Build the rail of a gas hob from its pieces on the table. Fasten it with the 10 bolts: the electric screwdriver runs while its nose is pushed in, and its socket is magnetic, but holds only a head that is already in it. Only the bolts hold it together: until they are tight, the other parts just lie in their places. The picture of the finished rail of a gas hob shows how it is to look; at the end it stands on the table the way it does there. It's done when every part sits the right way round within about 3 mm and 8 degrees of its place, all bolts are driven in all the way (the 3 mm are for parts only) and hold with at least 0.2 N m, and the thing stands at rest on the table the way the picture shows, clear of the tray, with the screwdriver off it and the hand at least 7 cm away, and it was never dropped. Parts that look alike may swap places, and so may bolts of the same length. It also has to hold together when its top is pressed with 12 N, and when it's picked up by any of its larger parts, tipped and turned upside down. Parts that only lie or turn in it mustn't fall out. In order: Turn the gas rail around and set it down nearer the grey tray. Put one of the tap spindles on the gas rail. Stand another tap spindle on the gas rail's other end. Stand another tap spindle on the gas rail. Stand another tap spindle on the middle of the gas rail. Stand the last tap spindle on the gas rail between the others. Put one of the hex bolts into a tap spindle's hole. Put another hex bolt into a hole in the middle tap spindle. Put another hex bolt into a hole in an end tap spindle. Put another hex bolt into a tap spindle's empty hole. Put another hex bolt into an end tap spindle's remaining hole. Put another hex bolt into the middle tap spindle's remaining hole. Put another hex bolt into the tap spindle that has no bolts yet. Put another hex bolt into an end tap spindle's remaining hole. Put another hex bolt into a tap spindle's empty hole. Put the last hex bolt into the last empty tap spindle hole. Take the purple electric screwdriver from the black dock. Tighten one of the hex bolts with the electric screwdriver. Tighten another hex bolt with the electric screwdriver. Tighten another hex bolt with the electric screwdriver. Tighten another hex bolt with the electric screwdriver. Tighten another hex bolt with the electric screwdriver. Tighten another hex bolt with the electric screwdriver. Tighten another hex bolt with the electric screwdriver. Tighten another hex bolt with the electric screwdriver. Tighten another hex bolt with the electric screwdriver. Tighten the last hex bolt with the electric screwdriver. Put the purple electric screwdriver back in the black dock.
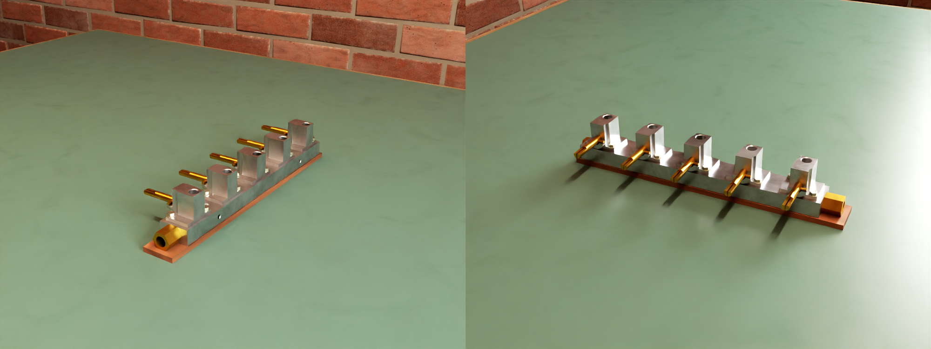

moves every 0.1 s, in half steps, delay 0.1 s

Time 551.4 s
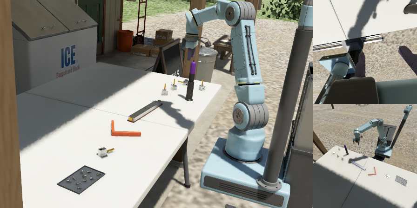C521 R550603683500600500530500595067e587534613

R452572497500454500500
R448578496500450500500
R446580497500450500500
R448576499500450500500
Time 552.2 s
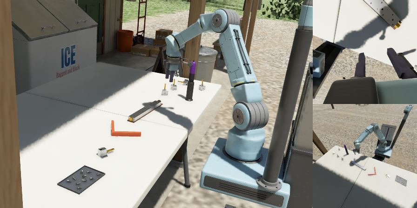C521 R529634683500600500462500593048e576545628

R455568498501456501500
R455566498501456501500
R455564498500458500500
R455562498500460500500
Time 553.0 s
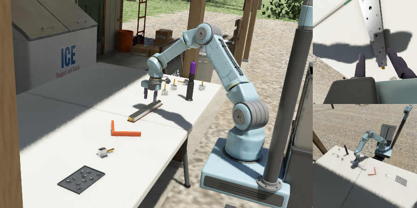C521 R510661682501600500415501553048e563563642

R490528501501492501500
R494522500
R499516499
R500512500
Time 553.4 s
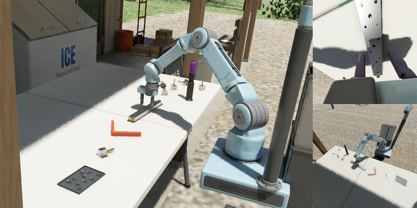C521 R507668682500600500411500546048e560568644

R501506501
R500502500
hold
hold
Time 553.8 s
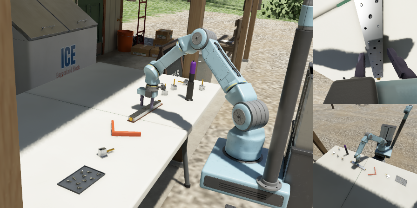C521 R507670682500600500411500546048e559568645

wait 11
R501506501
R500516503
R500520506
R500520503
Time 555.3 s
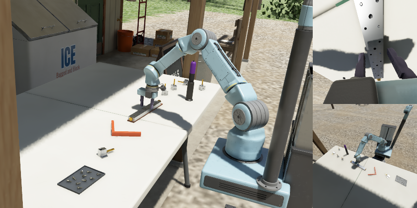C521 R507672682500600500411500546048e559570645

R499518501
R496514501
R494508503500498500500
hold
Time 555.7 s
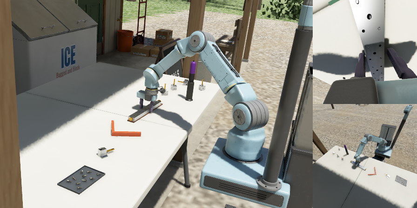C521 R507675683500600500411500546048e558572646

hold
R500500500500500500460
R500500500500500500460
R500500500500500500460
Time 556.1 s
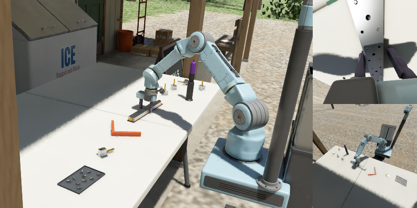C521 R506675683500600500411500546041e558572647

R501502499500500500464
hold
hold
hold
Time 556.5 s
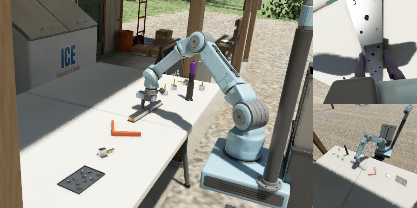C521 R506675683500600500411500546036e558572647

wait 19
R500490497500502500500
R500474494500504500500
R500460482500514500500
R502456463499526501500
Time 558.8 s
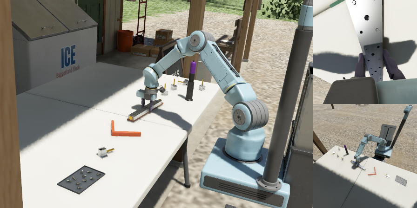C521 R506673682501600500412500548036e558571646

R501464448499536501500
R504474442500542500500
R502482439500546500500
R503482441501548501500
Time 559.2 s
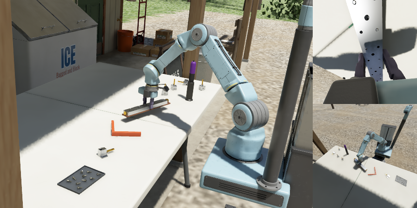C521 R507666671500600499430501571036e558562638

R503482444501550501500
R504486445500552500500
R504492445500552500500
R502494445500554500500
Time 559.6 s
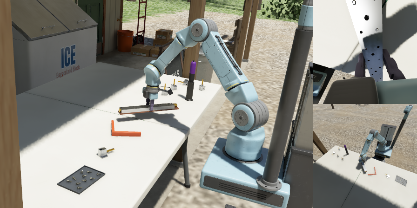C521 R508664657500600500467500594036e555554625

R500494446500554500500
R501496448500554500500
R503496446500554500500
R501496448500554500500
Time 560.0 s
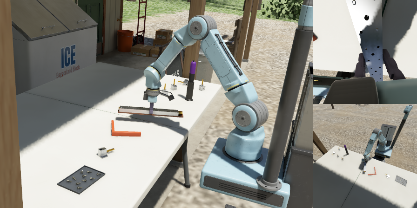C521 R508663647500600500504500600036e553551618

R503496446500554500500
R503496446500556500500
R504498448501556499500
R503500449501554499500
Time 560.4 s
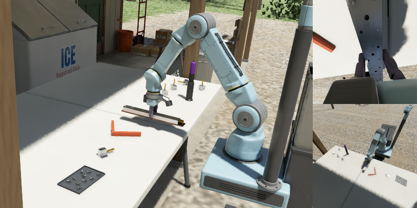C521 R509663635500600499545501589036e550548608

R501498448500554500500
R501496448500554500500
R502496445500554500500
R503496444500554500500
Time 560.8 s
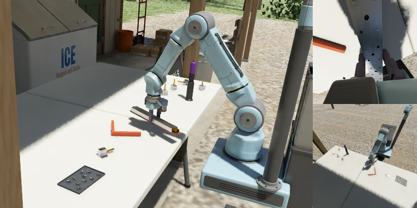C521 R509664624500600500578500563036e547546598

R504498445499554499500
R504500445499554499500
R502504442501554499500
R500506441501552499500
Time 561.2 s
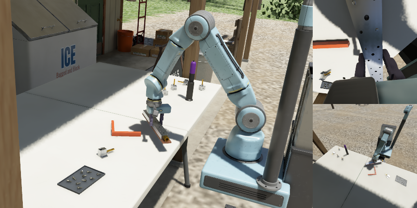C521 R510664612500600499597500525036e546544587

R502508439499550499500
R502510439500548500500
R503510441500544500500
R502510445500538500500
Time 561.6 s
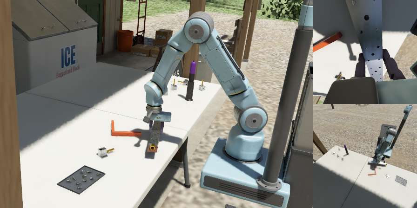C521 R510667598500600500599500487036e544545576

R502512460500530500500
R502518469500522497500
R502520482500512497500
R500518492500504500500
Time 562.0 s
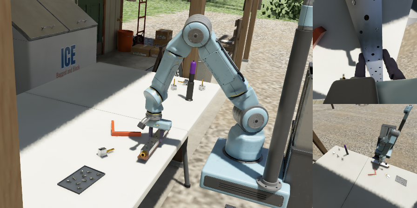C521 R510670590501600500594499467036e542547568

R500514500
R501510501
R501504499
R501500499
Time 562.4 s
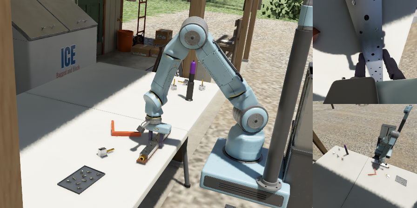C521 R510674589500600500594500466036e539549569

hold
hold
R501496501499502499500
hold
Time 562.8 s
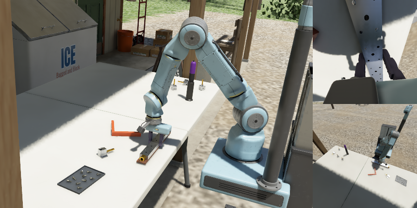C521 R510674589500600499594500466036e539549569

hold
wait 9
R500498500501500499500
R500502500503500500500
R500504500
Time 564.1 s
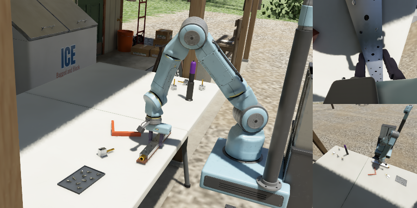C521 R510674590501600499594499465036e539549569

R500504500
R500502500
hold
hold
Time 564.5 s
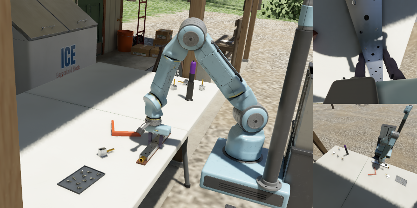C521 R510675590500600500594500465036e538550569

hold
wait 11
R500502500500500500514
R500502500500500500512
hold
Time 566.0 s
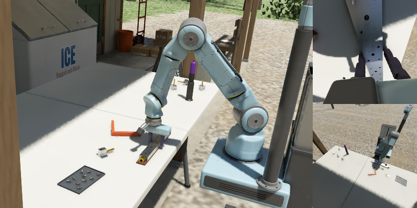C521 R510676590500600500594500465049e538550569

hold
R500500500
R494498503
R493498504
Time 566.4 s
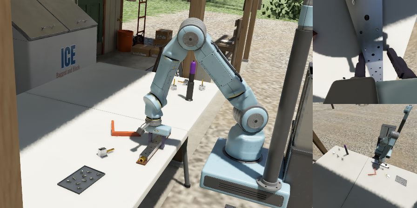C521 R510676590500600500594500465048e537550569

hold
R499500501
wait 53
R500496500
R500484500
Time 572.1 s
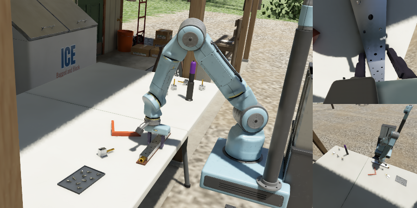C521 R509675590500600500594500465048e537550569

R500470500
R499460499
R492458494497502503500
R477462486494506508500
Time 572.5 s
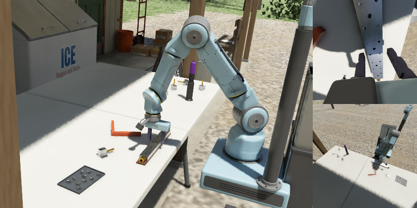C521 R509670590500600500594500465048e541547567

R460466479488510514481
R441468473479514519500
R428474468472518525500
R421486463466520528500
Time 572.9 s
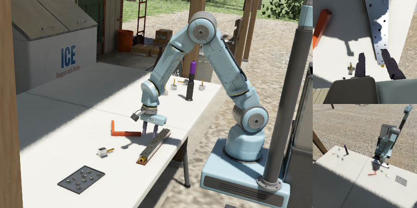C521 R499661585488599489590506456029e546543572

R421496463462522529500
R424500466459522529500
R431498468460520528500
R428502465459520526500
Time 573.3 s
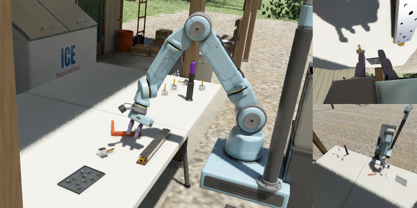C521 R484660578468589469581509442029e544546585

R420510462456520526500e455552551
R424520466462516521500
R438524470472510517500
R456526478481506512500
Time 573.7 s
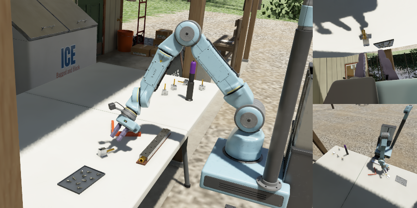C521 R468662570448570451571503429029e535555595

R473528484487504506500
R485524489
R489520491
R493514493499500501500
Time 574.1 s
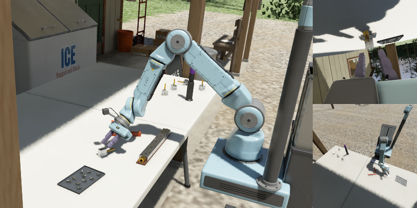C521 R461667566443562446568500427029e528563597

R496510496
hold
hold
hold
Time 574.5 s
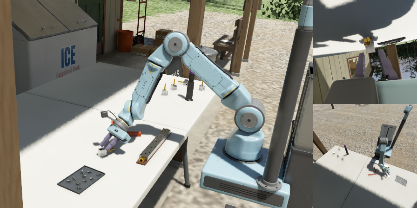C521 R460670565442561446568499427029e527566597

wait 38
R497506500
R495512497
R493516493
R495516494
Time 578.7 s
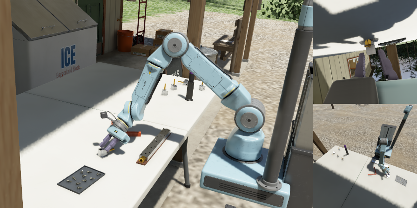C521 R460671565442561446568499427029e526567597

R497514494
R502510493
hold
R501502499
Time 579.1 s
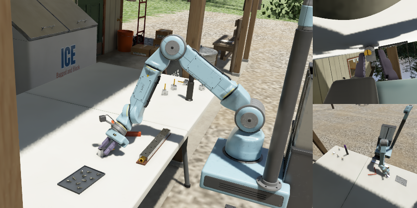C521 R459674563442561446568499427029e524569596

hold
R501500499500500500471
hold
hold
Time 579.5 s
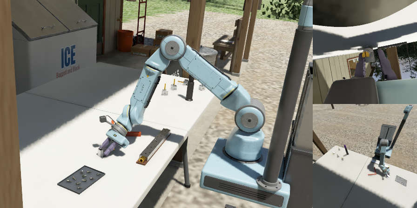C521 R459674563442561446568500427021e524569596

hold
hold
hold
hold
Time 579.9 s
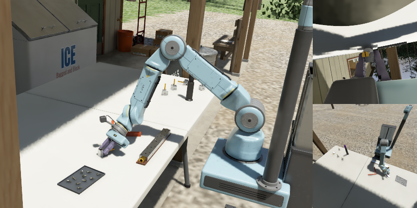C521 R459674563442561446568499427019e524569596

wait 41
R500496500
R500480500503498500500
R506462500504494499500
R517448498513484496500
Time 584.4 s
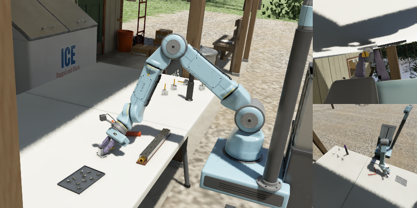C521 R459671563443562446569501428019e525568595

R527446500520476495500
R534452496524468494500
R536462495526464493500
R536470495527460492500
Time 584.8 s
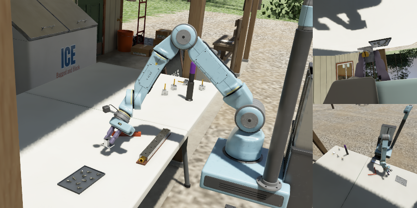C521 R467660562458573446584508446019e535555592

R537478496526454490500
R538488498522450488500
R538494498519448488500
R538496498518446487500
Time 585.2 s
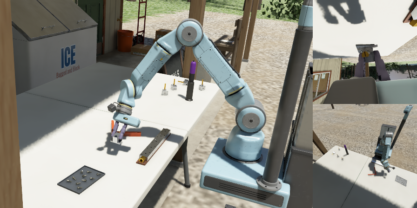C521 R474656562479583449597509476019e537552586

R537498496515444487500
R536502495509444486500
R537502496504444486500
R534502496501444486500
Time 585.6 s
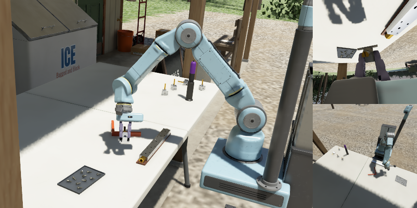C521 R482656561507588454599501517019e536552582

R534502496498442486500
R536502495494444484500
R536500498490446482500
R536504498485446481500
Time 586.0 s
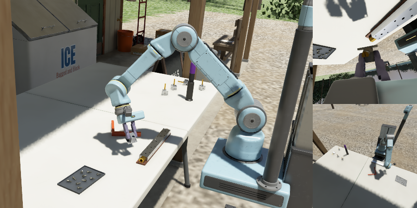C521 R489656561535585460583492556019e532556582

R537506496483450481500
R538512498480452481500
R541516498478456482500
R538520498478464482500
